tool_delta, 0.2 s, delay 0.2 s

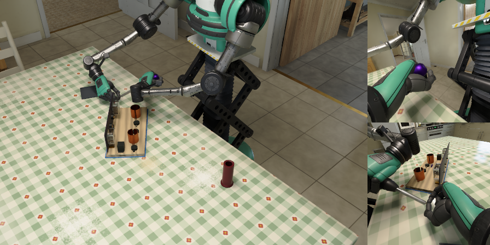R -308 1044 1456, 66 75 4, 6 0 -100, 0, tips 18 40 106, 19 52 108, 7 45 63, -10 43 56, -22 42 51. L -119 992 1499, 47 71 53, 19 50 -84, 0, tips 35 -64 103, 20 -37 69, 5 -36 69, -9 -31 64, -22 -30 62. Base. Camera 1069, 0 63 77, 100 1 0

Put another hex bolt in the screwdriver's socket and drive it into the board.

R501500501500500500500t503515491i503486490m500500501r500500500l500499500 L495501501500500500500t499499500i501491487m500493488r499490491l500490486
